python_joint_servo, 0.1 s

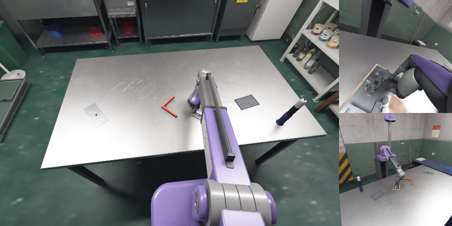R joints 10 74 258 14 -112 -143, 632 -81 35, -15 -9 -98, -73 68 5, 5, tips 15 30 121, 15 67 123, 7 32 70, -8 29 64, -17 31 56. Torso joints 685. Base. Head -6 55. Camera 28 163 894, 57 -6 -82, -10 -99 0
arm.servo_j([0.176, 1.296, 0.258, 0.238, -1.955, -2.499])
arm.gripper.move(0.005)
arm.move_thumb(0.015, 0.030, 0.121)
arm.move_index(0.015, 0.067, 0.123)
arm.move_middle(0.007, 0.032, 0.070)
arm.move_ring(-0.008, 0.029, 0.064)
arm.move_little(-0.017, 0.031, 0.056)
torso.move(0.685)
base.move(0.000, 0.000, 0.000)
head.move(-0.103, 0.960)

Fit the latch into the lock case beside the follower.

arm.servo_j([0.175, 1.291, 0.260, 0.238, -1.950, -2.499])
arm.gripper.move(0.000)
arm.move_thumb(0.017, 0.040, 0.118)
arm.move_index(0.016, 0.060, 0.122)
arm.move_ring(-0.008, 0.028, 0.064)
arm.move_little(-0.016, 0.031, 0.058)
